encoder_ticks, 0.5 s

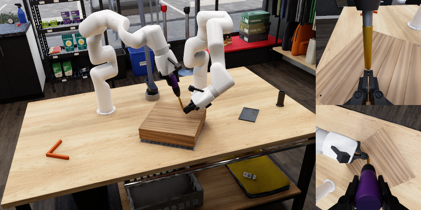R joints 24 -1 12 105 11 62 12, 473 10 339, 11 29 -95, 35 -91 -23, 36. L joints -15 12 25 129 67 60 -133, 481 86 155, -8 -84 -53, -100 9 0, 2. Camera 1753 -376 946, -85 20 -49, 26 96 -6
2320,2033,2183,3243,2172,2750,2186,36,1881,2187,2328,3518,2810,2725,535,2

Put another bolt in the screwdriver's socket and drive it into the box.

2319,2032,2183,3242,2173,2750,2185,0,1882,2183,2329,3515,2810,2728,541,0
